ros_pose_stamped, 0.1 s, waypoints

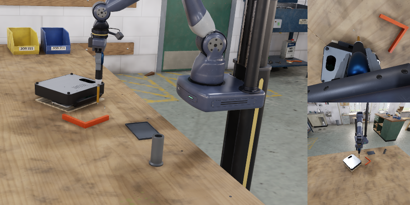R 520 -99 193, 1 -1 -100, 36 93 -1, 35. Base. Camera 997 1579 664, -38 -86 -33, -92 38 8
pose: {position: {x: 0.5204, y: -0.0986, z: 0.1934}, orientation: {x: 0.185, y: 0.983, z: -0.004, w: 0.005}}
gripper: {position: 0.0346}
base: {forward: 0.0000, left: 0.0000, turn_left: 0.000}

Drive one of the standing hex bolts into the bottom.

pose: {position: {x: 0.5207, y: -0.0989, z: 0.2102}, orientation: {x: 0.188, y: 0.982, z: -0.004, w: 0.005}}
gripper: {position: 0.0000}
base: {forward: 0.0000, left: -0.0001, turn_left: 0.000}
